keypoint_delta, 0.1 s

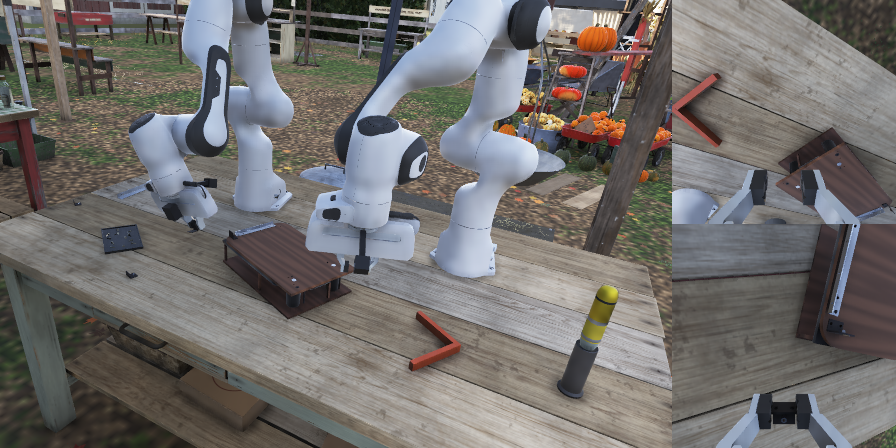R -318 536 1063, 36 93 9, 78 -25 -58, 19. L 74 452 762, -3 100 6, -100 -3 2, 28. Camera 648, 3 43 90, 100 -8 0

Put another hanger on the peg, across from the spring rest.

R522470489524494472496499502 L478489509490498505486499533
